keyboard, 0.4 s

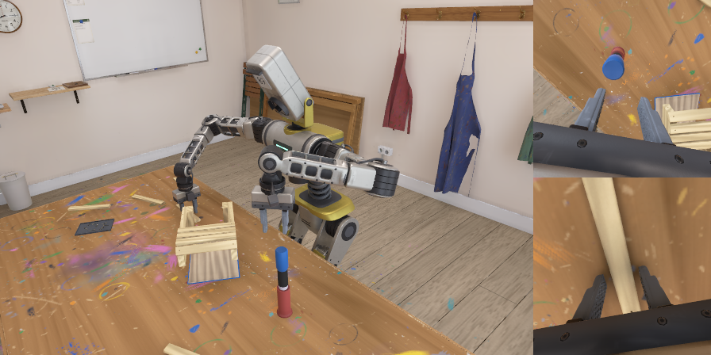R -396 850 1504, 0 100 0, 80 0 60, 46. L -11 585 921, 0 100 -1, -97 0 22, 46. Base. Camera 868, -3 42 91, 100 6 0

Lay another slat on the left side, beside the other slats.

R> f4
